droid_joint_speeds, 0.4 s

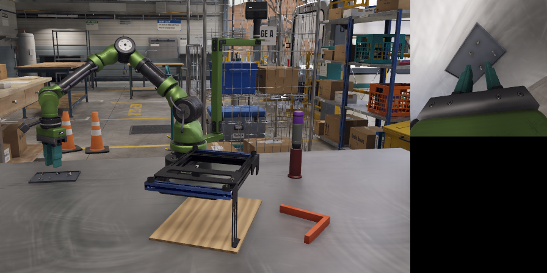R joints -15 -46 -132 95 -58 66 144, -305 -344 51, -1 -1 -100, -100 -8 1, 30. Camera 859 -1052 431, -58 78 -22, 80 60 0

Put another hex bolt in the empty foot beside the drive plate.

[-0.03, -0.08, -0.06, -0.04, -0.01, -0.03, 0.07, 0.68]
